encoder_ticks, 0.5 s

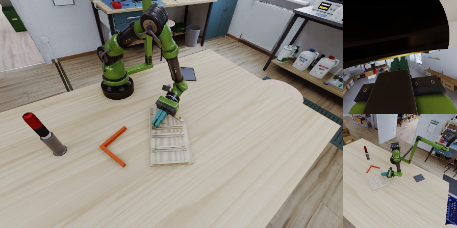R joints -21 47 20 120 -112 107 -45, 350 25 51, 37 -87 -33, 92 40 0, 6. Camera 703 -203 584, -50 44 -74, 59 80 8
1810,2586,2271,3417,771,3260,1538,6

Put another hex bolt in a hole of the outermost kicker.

1807,2608,2268,3418,766,3256,1561,0
